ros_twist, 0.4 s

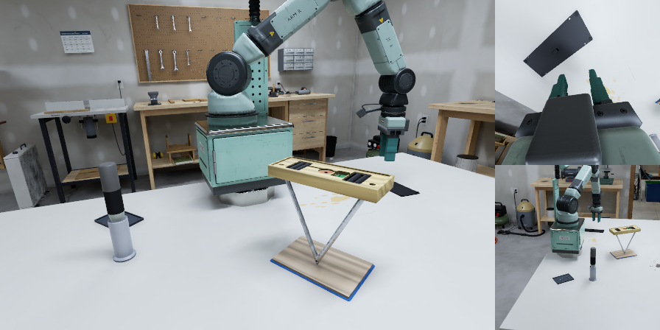R 156 427 121, 0 -1 -100, 88 -47 0, 44. Camera 816 -258 370, -91 30 -30, 33 94 -4

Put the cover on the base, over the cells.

twist: {linear: {x: -0.068, y: 0.138, z: -0.118}, angular: {x: -0.01, y: 0.00, z: 0.86}}
gripper: {position: 0.044}
